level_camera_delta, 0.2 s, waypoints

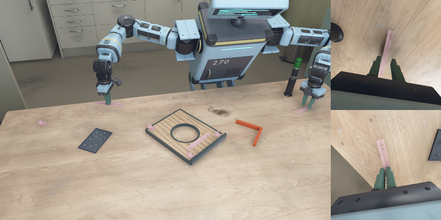R -314 809 1151, 0 100 -1, -15 -1 -99, 6. L 754 842 1154, 0 100 0, 48 0 -88, 28. Base. Camera 876, -1 60 80, 100 1 0

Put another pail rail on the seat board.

R535490483500526500499 L500500500
